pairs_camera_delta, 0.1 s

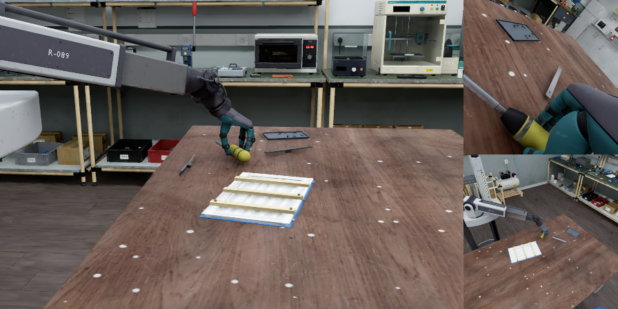R 15 -15 1495, -1 96 28, 89 -12 44, 28, tips 15 21 122, 21 64 123, 4 64 122, -13 63 120, -27 60 108. Base. Camera 1165, 0 -97 -26

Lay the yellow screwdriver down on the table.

position x=+0 y=-1 z=-1 grip=-15 thumb thumb_x=+0 thumb_y=+27 thumb_z=-8 index index_x=+0 index_y=-12 index_z=-3 middle middle_x=+0 middle_y=-10 middle_z=-4 ring ring_x=+0 ring_y=-3 ring_z=-1 little little_x=+0 little_y=+0 little_z=+0 | base forward=+0 left=+0 turn_left=+0.0
